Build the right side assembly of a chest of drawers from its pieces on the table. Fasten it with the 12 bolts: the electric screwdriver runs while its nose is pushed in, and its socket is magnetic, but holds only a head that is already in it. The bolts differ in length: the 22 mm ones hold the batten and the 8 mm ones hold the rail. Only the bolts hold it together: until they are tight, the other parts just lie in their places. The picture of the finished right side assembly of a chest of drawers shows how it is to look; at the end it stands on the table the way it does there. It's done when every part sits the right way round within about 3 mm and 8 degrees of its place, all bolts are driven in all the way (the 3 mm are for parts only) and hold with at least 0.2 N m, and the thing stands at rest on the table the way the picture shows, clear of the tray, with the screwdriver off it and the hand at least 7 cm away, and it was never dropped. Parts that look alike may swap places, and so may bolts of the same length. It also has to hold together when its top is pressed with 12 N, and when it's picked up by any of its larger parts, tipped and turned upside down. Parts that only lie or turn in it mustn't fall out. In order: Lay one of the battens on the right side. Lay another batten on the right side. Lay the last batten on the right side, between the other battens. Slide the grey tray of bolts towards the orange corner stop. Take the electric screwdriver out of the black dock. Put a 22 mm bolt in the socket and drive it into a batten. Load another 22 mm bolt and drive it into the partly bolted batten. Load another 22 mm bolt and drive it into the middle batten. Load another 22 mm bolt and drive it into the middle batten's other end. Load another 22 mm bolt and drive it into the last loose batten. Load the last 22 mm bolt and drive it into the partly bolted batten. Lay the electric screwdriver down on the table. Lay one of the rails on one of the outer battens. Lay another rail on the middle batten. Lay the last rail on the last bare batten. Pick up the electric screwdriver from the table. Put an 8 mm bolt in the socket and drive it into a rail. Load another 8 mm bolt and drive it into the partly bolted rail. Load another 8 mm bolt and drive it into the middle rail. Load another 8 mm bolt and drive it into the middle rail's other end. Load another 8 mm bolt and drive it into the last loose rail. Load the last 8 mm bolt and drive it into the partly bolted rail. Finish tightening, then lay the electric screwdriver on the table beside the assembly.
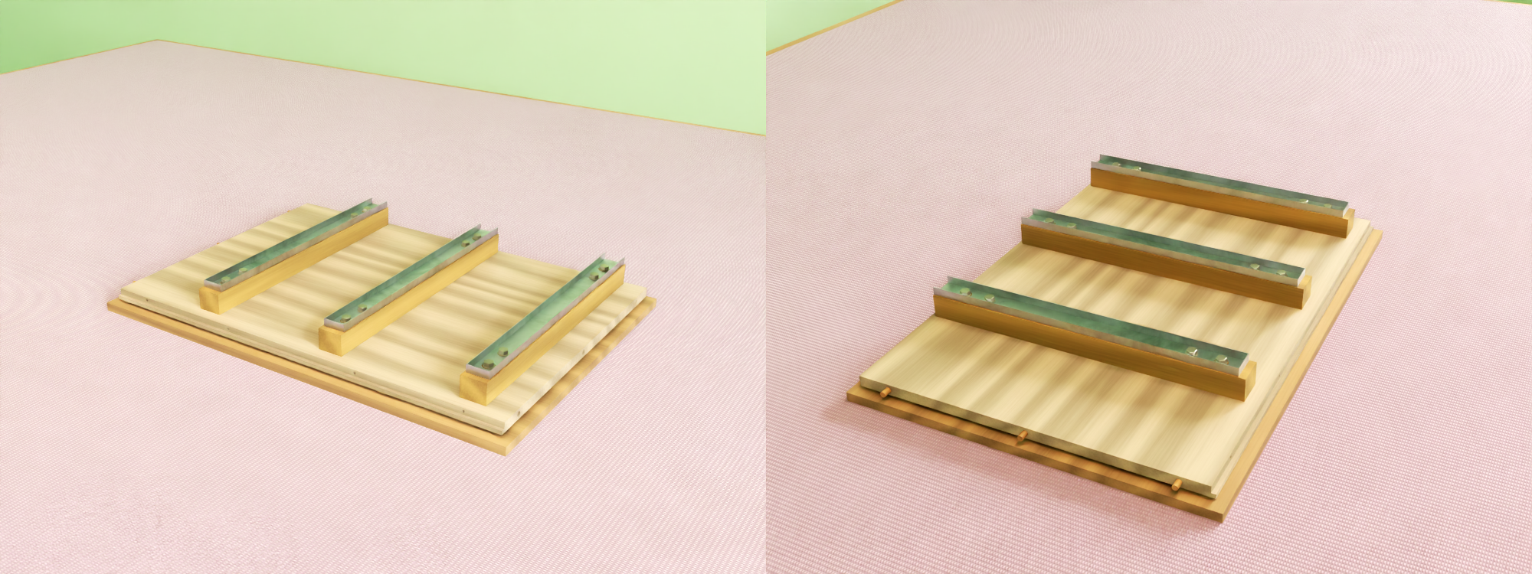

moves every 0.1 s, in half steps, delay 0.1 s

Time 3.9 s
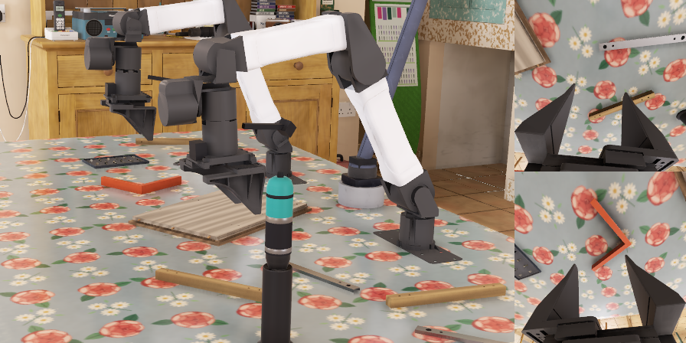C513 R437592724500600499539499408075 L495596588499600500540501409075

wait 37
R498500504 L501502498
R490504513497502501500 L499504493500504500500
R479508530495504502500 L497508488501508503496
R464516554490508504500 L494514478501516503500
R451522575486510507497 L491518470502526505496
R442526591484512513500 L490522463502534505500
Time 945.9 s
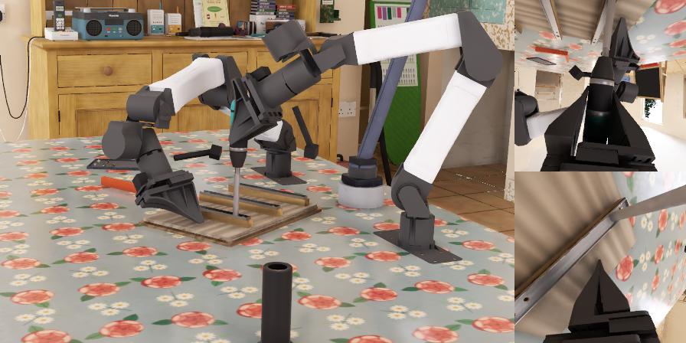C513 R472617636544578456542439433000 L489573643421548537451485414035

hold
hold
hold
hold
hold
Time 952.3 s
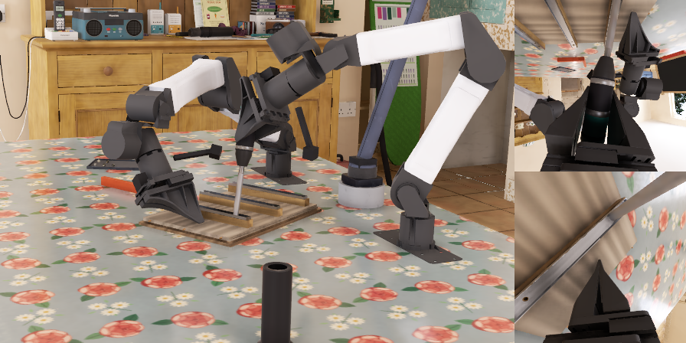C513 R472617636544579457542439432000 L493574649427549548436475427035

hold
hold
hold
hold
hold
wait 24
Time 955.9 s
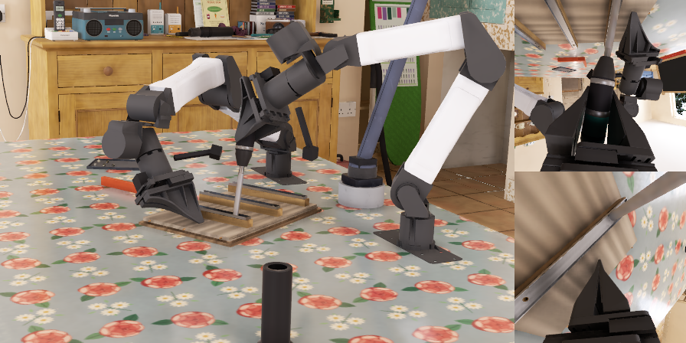C513 R472617636544578456542439433000 L493574649427549547436474428035

R444574539525498539500 L486472507
R444574539 L485466509507502514500
L485460511
L481456514508502517500
L482452516508504517500
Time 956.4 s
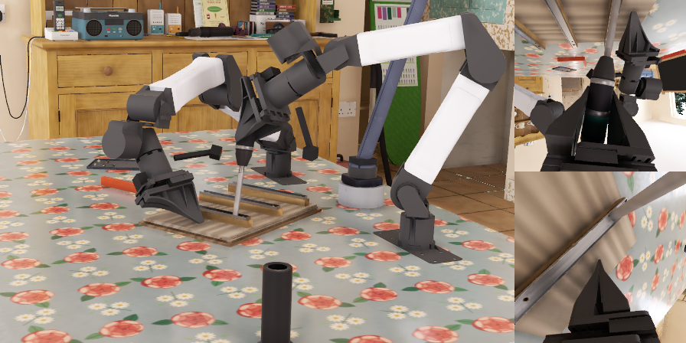C513 R472617636544578456542438433000 L492573648426548547437474427035

L482452516510504517500
L482450516
L484450517508504517500
L486454513
L489458511503502512500
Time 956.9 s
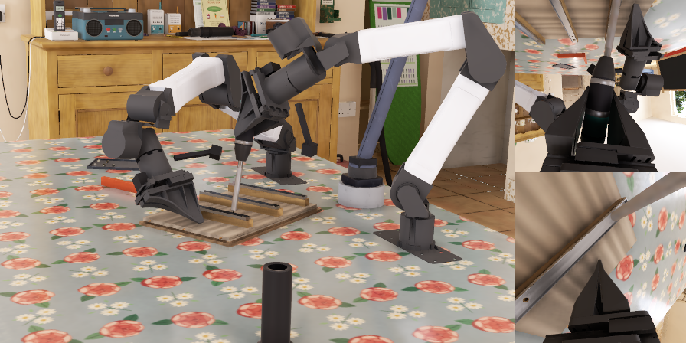C513 R472617636544578456542438433000 L492571649426546548436474427035

R442574539527498540500 L492462508503500508500
L496468505
L497474503503498503500
hold
L495480502502498505500
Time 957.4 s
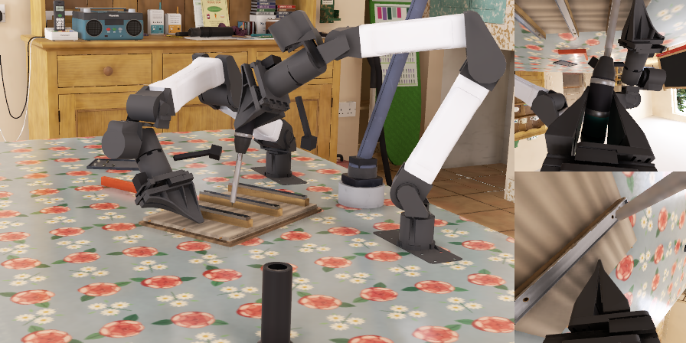C513 R472617636545578456542438433000 L492568650426546549436474428035

hold
hold
hold
hold
hold
hold
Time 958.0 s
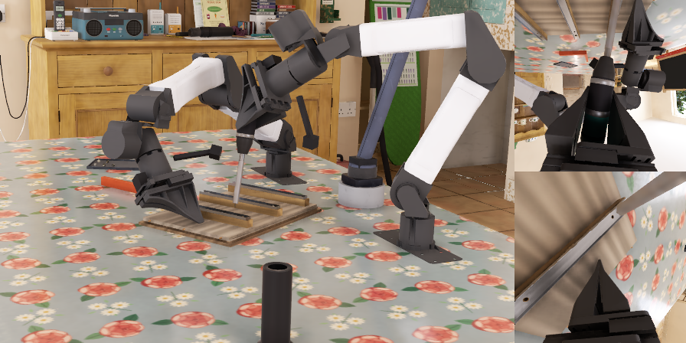C513 R472617636545578456542438433000 L493568650426547548436474428035

hold
hold
hold
hold
hold
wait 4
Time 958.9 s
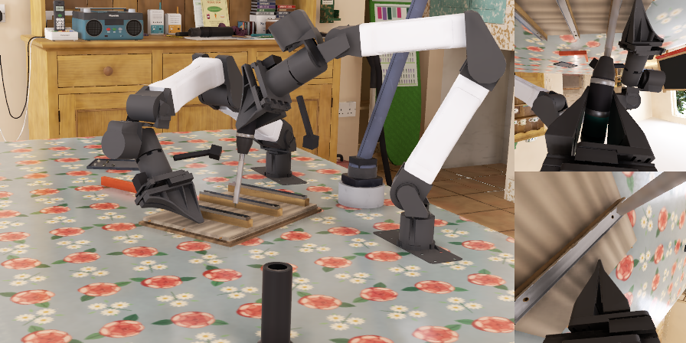C513 R472617636545578456541438433000 L493568650426547548436474428035

hold
hold
hold
hold
hold
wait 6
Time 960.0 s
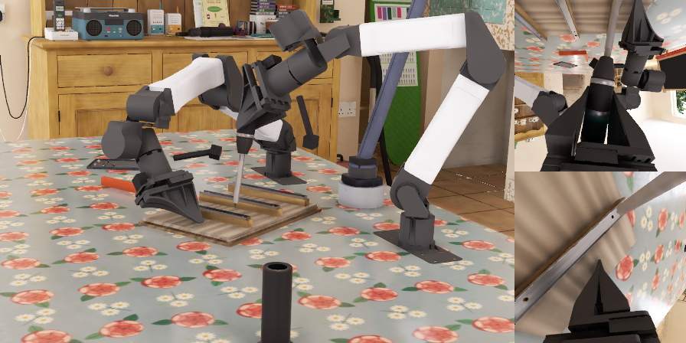C513 R472617636545578456541438433000 L493568650426547548436474428035

hold
hold
hold
hold
hold
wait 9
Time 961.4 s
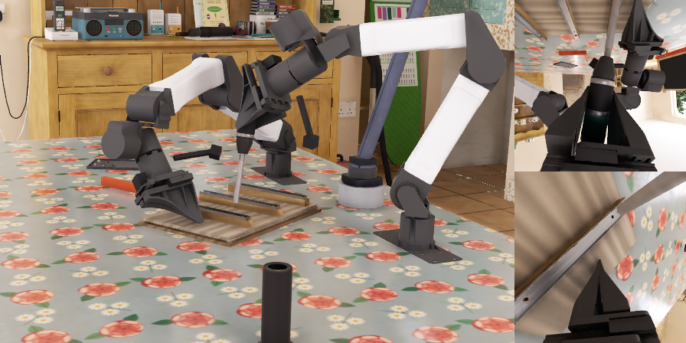C513 R472617636545578456541438433000 L493568650426547548436474428035

hold
hold
hold
hold
hold
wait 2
